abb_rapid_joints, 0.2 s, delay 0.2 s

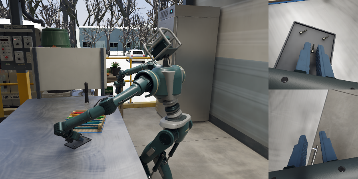R joints 103 21 -118 71 -91 62 65, 637 -156 917, 36 -10 -93, -22 -97 1, 24. L joints 23 72 -44 41 -44 94 -128, 327 552 780, 12 -75 -64, -99 -17 1, 12. Torso joints 361. Base. Camera -654 1276 1387, 59 -78 -22, -80 -60 1
T_ROB_R: MoveAbsJ [103.0,20.7,-118.3,70.8,-91.1,62.4,65.0], vmax, fine, tool0;
T_ROB_R: g_MoveTo 24.1;
T_ROB_L: MoveAbsJ [23.1,72.2,-44.4,41.1,-44.3,94.2,-128.3], vmax, fine, tool0;
T_ROB_L: g_MoveTo 12.0;
Set_torso [360.8];
Set_base [0.0,0.0,0.0];

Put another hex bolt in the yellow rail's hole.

T_ROB_L: MoveAbsJ [23.2,72.0,-44.5,40.9,-44.4,94.3,-128.5], vmax, fine, tool0;
T_ROB_L: g_MoveTo 7.0;
Set_base [0.1,0.1,0.0];
